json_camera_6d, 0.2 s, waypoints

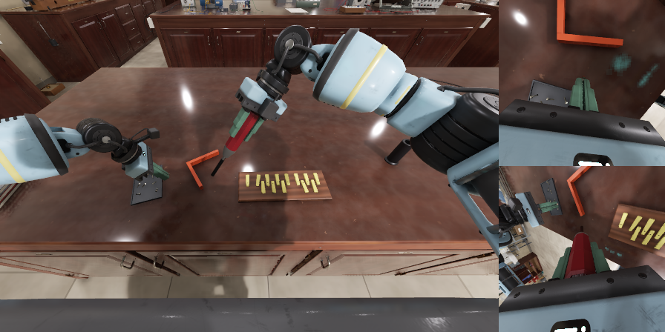R -23 -84 439, -54 69 48, 75 15 64, 33. L -283 31 564, 32 50 80, 40 70 -59, 2. Base. Head 0 50. Camera 505, 0 -64 -77
{"right": {"position": [-0.023, -0.084, 0.439], "rotation": [-0.374, -0.709, 0.597, 0.750, 0.147, 0.644], "gripper": 0.033}, "left": {"position": [-0.283, 0.031, 0.564], "rotation": [0.857, -0.515, -0.021, 0.404, 0.696, -0.593], "gripper": 0.002}, "base": [0.000, 0.000, 0.000], "head": [-0.002, 0.873]}

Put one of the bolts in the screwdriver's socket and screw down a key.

{"right": {"position": [-0.023, -0.084, 0.438], "rotation": [-0.374, -0.710, 0.597, 0.749, 0.149, 0.646], "gripper": 0.000}, "left": {"position": [-0.206, 0.047, 0.547], "rotation": [0.760, -0.611, -0.224, 0.389, 0.703, -0.596], "gripper": 0.000}, "base": [0.000, 0.000, 0.000], "head": [-0.014, 0.871]}
